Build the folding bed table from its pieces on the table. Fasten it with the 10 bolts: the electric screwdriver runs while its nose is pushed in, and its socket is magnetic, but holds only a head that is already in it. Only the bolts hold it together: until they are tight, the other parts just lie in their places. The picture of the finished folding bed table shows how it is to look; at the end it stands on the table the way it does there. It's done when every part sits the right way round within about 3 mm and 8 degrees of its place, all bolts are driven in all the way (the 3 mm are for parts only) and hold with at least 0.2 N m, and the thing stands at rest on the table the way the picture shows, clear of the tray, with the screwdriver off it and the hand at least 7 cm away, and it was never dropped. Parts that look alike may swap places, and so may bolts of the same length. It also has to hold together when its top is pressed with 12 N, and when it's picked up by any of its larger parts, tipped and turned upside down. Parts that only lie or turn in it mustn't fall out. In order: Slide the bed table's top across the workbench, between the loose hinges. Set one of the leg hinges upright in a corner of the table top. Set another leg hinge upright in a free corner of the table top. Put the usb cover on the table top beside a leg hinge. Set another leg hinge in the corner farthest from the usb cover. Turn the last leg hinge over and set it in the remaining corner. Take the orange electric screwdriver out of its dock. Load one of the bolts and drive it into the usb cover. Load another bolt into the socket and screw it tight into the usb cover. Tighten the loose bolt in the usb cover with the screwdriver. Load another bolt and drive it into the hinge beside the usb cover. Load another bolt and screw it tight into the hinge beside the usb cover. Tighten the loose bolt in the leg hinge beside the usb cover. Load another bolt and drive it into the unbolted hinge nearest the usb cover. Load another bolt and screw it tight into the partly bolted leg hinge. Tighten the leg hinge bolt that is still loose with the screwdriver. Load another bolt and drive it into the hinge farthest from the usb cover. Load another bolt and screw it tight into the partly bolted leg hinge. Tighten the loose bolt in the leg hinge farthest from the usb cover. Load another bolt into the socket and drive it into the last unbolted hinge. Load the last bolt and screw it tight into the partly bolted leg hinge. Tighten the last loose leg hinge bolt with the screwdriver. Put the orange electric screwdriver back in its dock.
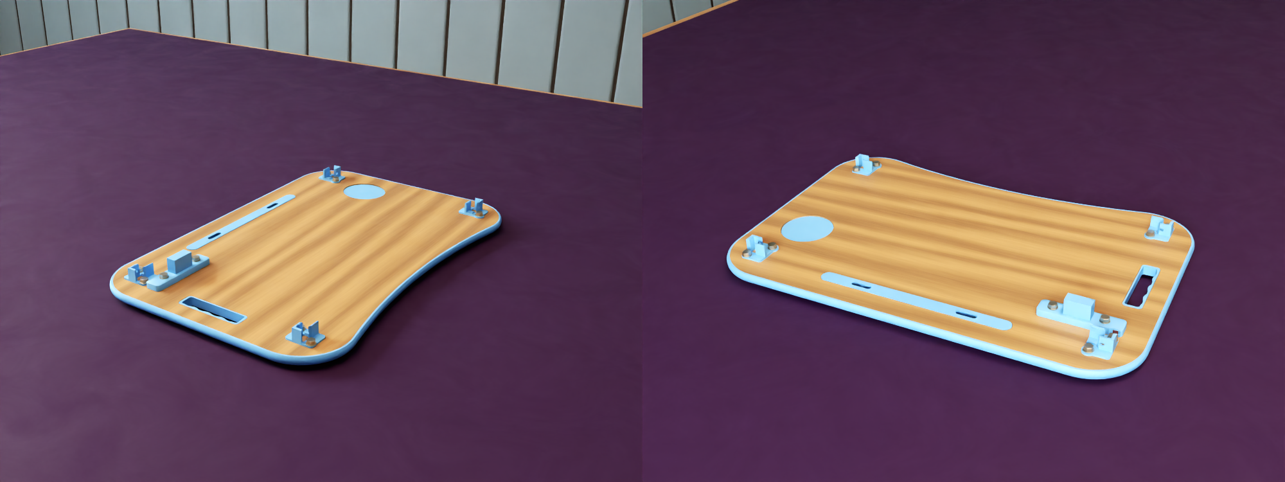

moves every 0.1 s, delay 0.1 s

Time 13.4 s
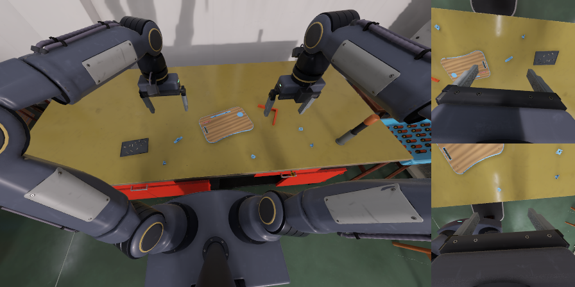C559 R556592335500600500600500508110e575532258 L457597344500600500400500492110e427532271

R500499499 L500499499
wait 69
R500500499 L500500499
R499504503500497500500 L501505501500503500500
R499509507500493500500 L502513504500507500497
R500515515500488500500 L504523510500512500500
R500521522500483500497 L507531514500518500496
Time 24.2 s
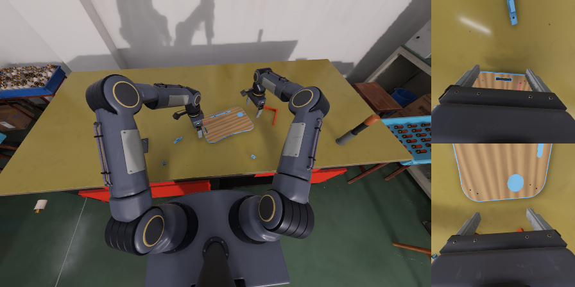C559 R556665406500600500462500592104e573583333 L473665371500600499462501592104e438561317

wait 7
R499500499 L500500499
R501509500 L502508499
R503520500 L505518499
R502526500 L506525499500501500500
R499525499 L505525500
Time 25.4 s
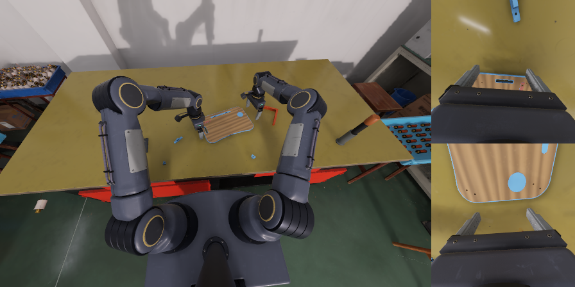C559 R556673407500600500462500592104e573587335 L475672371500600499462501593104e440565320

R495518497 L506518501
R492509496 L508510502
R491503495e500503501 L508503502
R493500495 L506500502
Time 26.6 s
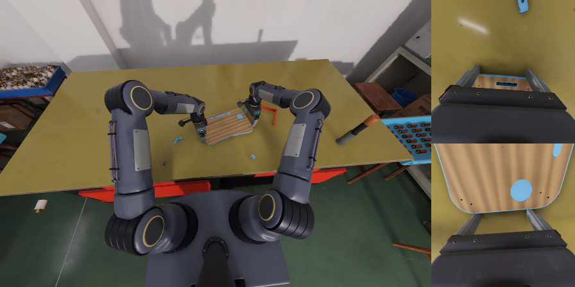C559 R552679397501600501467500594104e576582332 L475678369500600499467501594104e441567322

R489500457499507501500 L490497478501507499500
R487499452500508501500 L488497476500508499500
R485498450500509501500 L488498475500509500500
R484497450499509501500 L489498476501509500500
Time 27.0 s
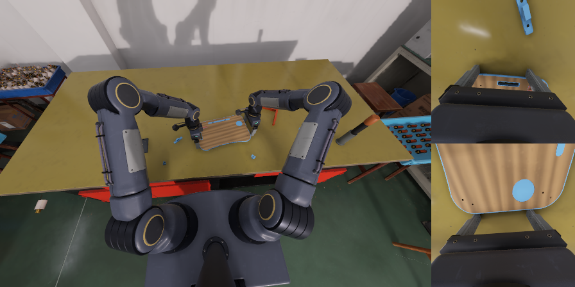C559 R549679378501600501479499598104e579570325 L469678359499600499479501598104e436562318

R484497453499508501500 L491498478501508499500
R485498458499507501500 L493498480501507498500
R488498467499505501500 L496498484500505498500
R490498475499504501500 L498498488500504499500
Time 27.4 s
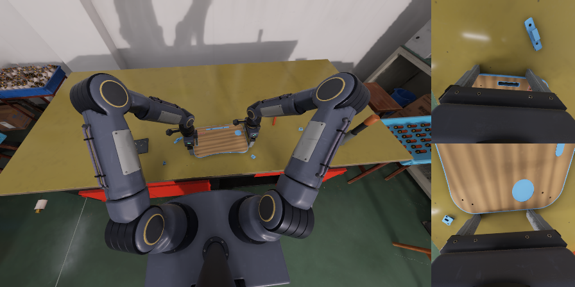C559 R545679362501600500489500599104e577561320 L464678351499600499489501599104e432558314

R492499483 L500498492501503499500
R493499490500501502500 L502498495
R494498494 L503498498501501498500
hold
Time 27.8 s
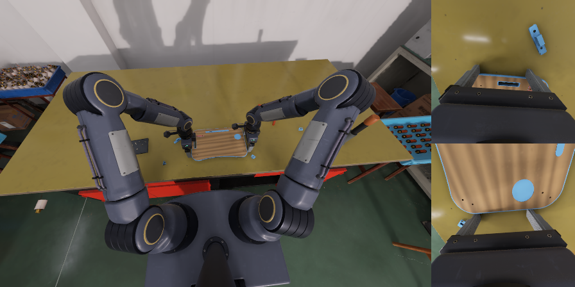C559 R544679357501600500492500600104e576559318 L463678348499600499492501600104e431557313

hold
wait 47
R496499499 L503498500
R498499499 L501499500
R501496499 L499497499501500499503
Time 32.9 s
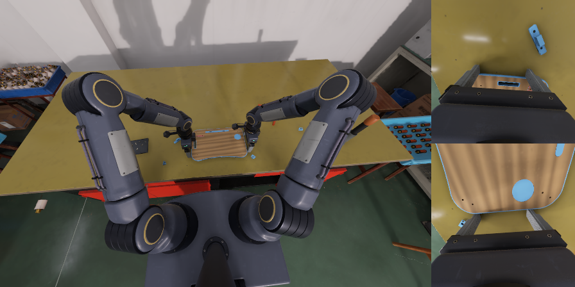C559 R544679357500600500492500600104e576559318 L463678348500600499492501600104e431557313

R505493500 L495494498
R507488500500500500497 L493490497500500499492
R507482500 L492485497
R510479501500501500494 L491481495500499500486
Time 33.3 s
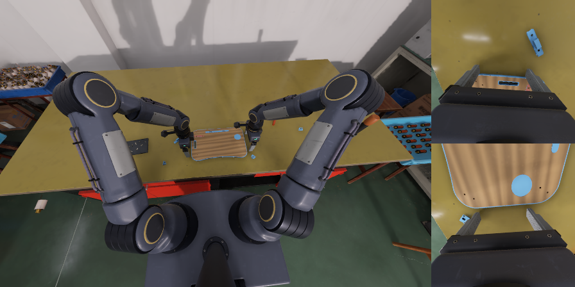C559 R547674357500600500492500600101e579557315 L460674348501600499492501600102e428555310

R515478504500503500500 L488480490
R523482507500505500497e513497487 L481484483500499500495
R532489509500507500500 L473489476
R540494511500508500500 L467494470500498500500
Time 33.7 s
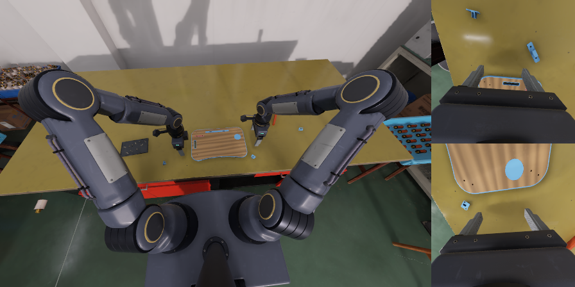C559 R557666360500600500499500600095e584554309 L452667341501600500491500600085e422548300

R545498513500509500500 L464498467
R548500513500511500495 L465500467500498500500
R549501512500511500500 L470499471
R550501513500511500497 L477499477499499500500
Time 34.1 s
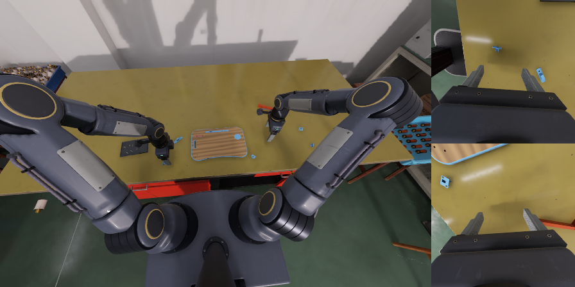C559 R577666366499600500514500599090e590557307 L437666328501600500488500599085e415543289

R551501514500511499500 L484499484499499500500
R549500514500510499500 L491500491
R549500514501510500500 L496500496
R550500514501511500500
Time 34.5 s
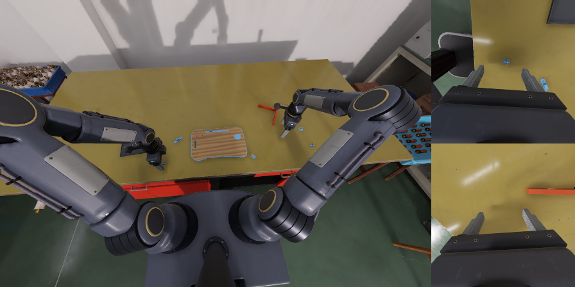C559 R600667373499600500530500595087e596564308 L433666323501600499487501599085e413542285

R549502512500511500500
R545502511500509499503
R541500509500508499500
R531498507500507500500
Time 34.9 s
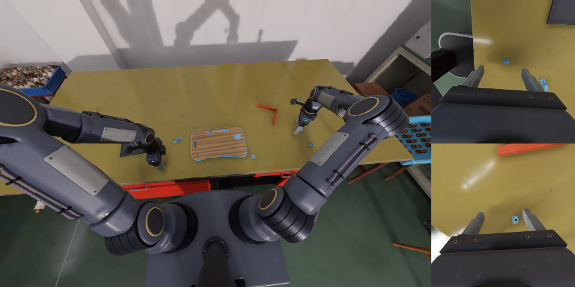C559 R620667378500600500544501590087e601573311 L432666323501600499487501599085e412542285

R520498504501505500500
R510498502501502499495
R504498500
hold
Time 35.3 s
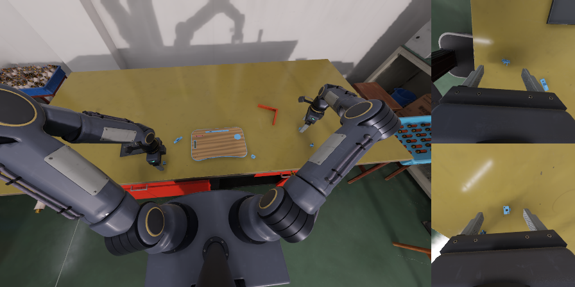C559 R626667379500600500548500588090e602576312 L432666323501600499487501599085e412542285

R500499499500500500505
hold
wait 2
R499498499
hold
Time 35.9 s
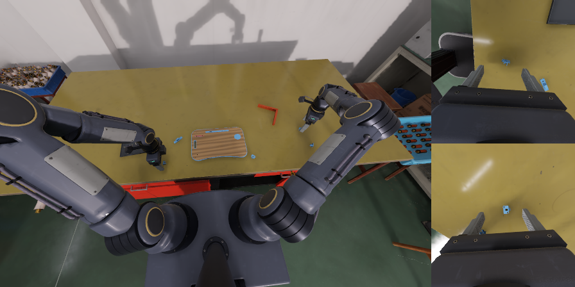C559 R626667379499600500548500588085e602576312 L432666323501600499487501599085e412542285

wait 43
L499499499500500500460
L500500499500501504460
L501501500499502509460
L504502500498503516500
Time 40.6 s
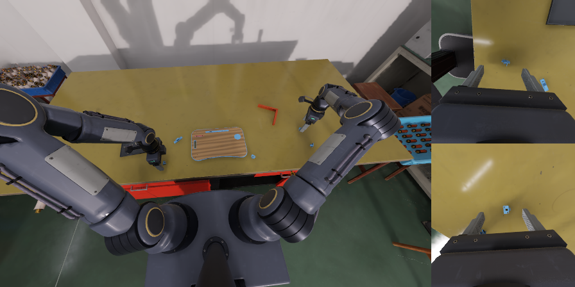C559 R626667379500600500548500588085e602576312 L433666323496600499488501599085e416542287

L505503501497505524500
L506503503498506529460
L506502504499506530460
L503505503500506527470
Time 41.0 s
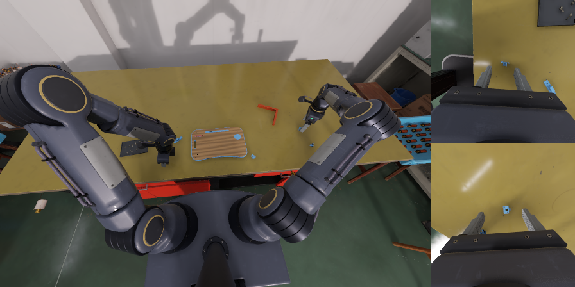C559 R626667379500600500548500588085e602576311 L435668324461592497495501600045e438545302

R499499499 L500510503500505522500
L496515501500503514500
L493517500500501506500e514519519
L492513499
